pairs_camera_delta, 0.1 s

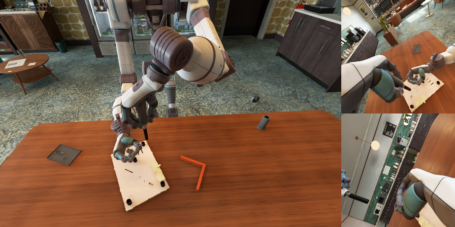R -139 173 657, 87 15 -48, -45 66 -60, 0, tips 24 51 133, 28 65 134, 9 56 79. L -91 23 525, 10 73 67, 95 -28 16, 19, tips 22 -39 152, 35 -81 154, 9 -76 154. Base. Camera 1487, -2 -73 -68

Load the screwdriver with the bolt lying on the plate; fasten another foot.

R: position x=+0 y=+0 z=+0 rotation rx=+0.0 ry=-0.1 rz=+0.0 grip=+1 thumb thumb_x=+1 thumb_y=+8 thumb_z=-4 index index_x=+1 index_y=-7 index_z=-4 middle middle_x=+0 middle_y=+0 middle_z=+0 | L: position x=-28 y=+21 z=+4 rotation rx=-0.5 ry=+0.0 rz=+0.2 grip=-14 thumb thumb_x=+3 thumb_y=-30 thumb_z=-11 index index_x=-4 index_y=+20 index_z=-7 middle middle_x=-1 middle_y=+14 middle_z=-6 | base forward=+0 left=+0 turn_left=+0.0
